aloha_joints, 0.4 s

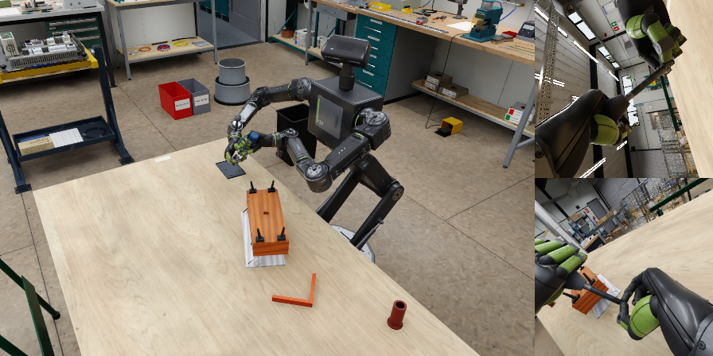R joints 23 66 -43 109 132 -26 6, 433 -156 129, -15 93 -32, 99 14 -5, 0, tips 17 39 106, 19 52 108, 6 44 69, -10 41 61, -21 40 56. L joints 67 7 -94 115 -25 -91 19, 477 -87 226, 93 31 -22, -37 88 -31, 0, tips 16 -43 124, 17 -53 123, 6 -42 79, -10 -38 75, -23 -36 73. Torso joints 366. Base. Camera 1193 1204 1103, -45 -69 -56, -84 54 2
[1.168, 0.117, -1.633, 2.003, -0.432, -1.596, 0.326, 0.00, 0.016, -0.043, 0.124, 0.017, -0.053, 0.123, 0.006, -0.042, 0.079, -0.010, -0.038, 0.075, -0.023, -0.036, 0.073, 0.397, 1.149, -0.746, 1.899, 2.308, -0.462, 0.098, 0.00, 0.017, 0.039, 0.106, 0.019, 0.052, 0.108, 0.006, 0.044, 0.069, -0.010, 0.041, 0.061, -0.021, 0.040, 0.056, 0.366, 0.000, 0.000, 0.000]

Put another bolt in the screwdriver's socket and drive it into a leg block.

[1.164, 0.110, -1.636, 1.997, -0.436, -1.602, 0.327, 0.00, 0.017, -0.056, 0.119, 0.019, -0.041, 0.118, 0.006, -0.043, 0.074, -0.010, -0.041, 0.066, -0.021, -0.039, 0.060, 0.411, 1.153, -0.751, 1.910, 2.301, -0.458, 0.116, 0.00, 0.018, 0.044, 0.104, 0.019, 0.047, 0.105, 0.006, 0.044, 0.069, -0.010, 0.041, 0.061, -0.021, 0.040, 0.056, 0.366, 0.000, 0.000, 0.000]
